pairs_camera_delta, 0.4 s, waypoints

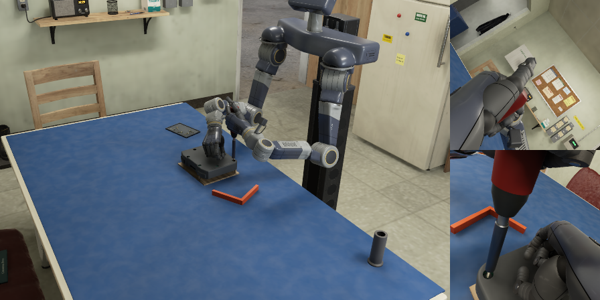R -14 41 1900, 25 96 16, -31 23 -92, 4, tips 18 33 106, 18 60 108, 7 43 75, -10 40 66, -21 39 60. L 49 -173 1860, 9 -68 73, 98 20 7, 0, tips 68 -94 79, 22 -48 91, 5 -38 81, -11 -32 69, -28 -40 73. Base. Camera 1728, 2 -89 -45

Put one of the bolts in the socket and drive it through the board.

R: position x=+0 y=+0 z=+0 grip=+1 thumb thumb_x=+0 thumb_y=+0 thumb_z=+0 middle middle_x=+0 middle_y=+0 middle_z=+0 ring ring_x=+0 ring_y=+0 ring_z=+0 little little_x=+0 little_y=+0 little_z=-1 | L: position x=+1 y=+0 z=+1 rotation rx=-0.3 ry=-0.1 rz=+0.2 grip=+1 thumb thumb_x=-3 thumb_y=-1 thumb_z=+1 index index_x=+0 index_y=+2 index_z=-4 middle middle_x=+0 middle_y=+0 middle_z=-7 ring ring_x=+0 ring_y=-1 ring_z=-5 little little_x=+0 little_y=+0 little_z=-3 | base forward=+0 left=+0 turn_left=+0.0
